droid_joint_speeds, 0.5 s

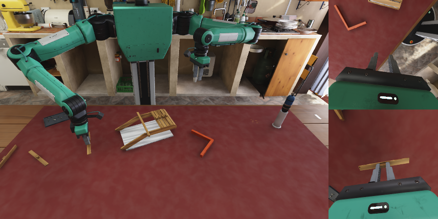R joints 67 62 -91 102 -106 72 -54, 533 -374 72, 0 0 -100, 99 10 0, 17. L joints 82 60 -80 136 -91 95 -4, 401 232 279, 0 -1 -100, -98 -18 0, 32. Torso joints 686. Base. Camera 1194 -165 700, -77 21 -60, 25 97 1

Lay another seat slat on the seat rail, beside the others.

[0.13, -0.25, -0.03, 0.32, -0.05, 0.22, 0.51, 0.93, 0.01, 0.00, -0.03, 0.00, -0.01, -0.02, 0.00, 0.71, 0.005, 0.000, 0.000, 0.000]
